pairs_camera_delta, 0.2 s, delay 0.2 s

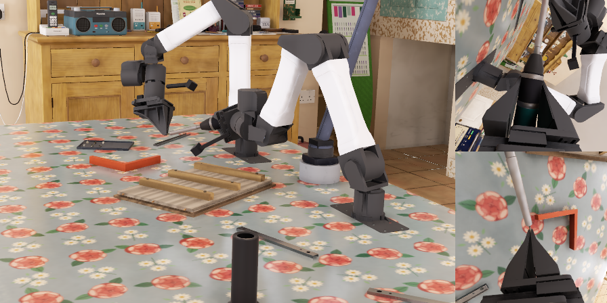R -168 -55 2013, -3 95 -29, -46 -28 -84, 1. L -26 -76 1944, -22 -21 95, -32 -91 -27, 34. Camera 473, 2 -97 -22

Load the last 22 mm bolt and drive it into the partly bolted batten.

R: position x=-1 y=+0 z=+0 rotation rx=-0.2 ry=+0.0 rz=+0.2 grip=+25 | L: position x=+0 y=+0 z=+0 rotation rx=+0.0 ry=-0.1 rz=+0.0 grip=-10
